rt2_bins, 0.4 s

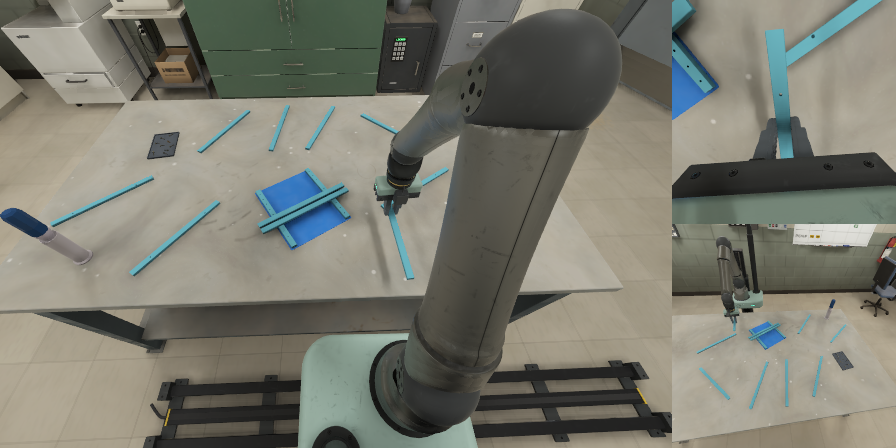R 465 -18 80, 0 0 -100, 10 -100 0, 16. Base. Camera 5 149 671, 57 -1 -82, -2 -100 0

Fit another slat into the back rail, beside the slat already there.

0 147 188 123 128 128 29 254 128 128 128
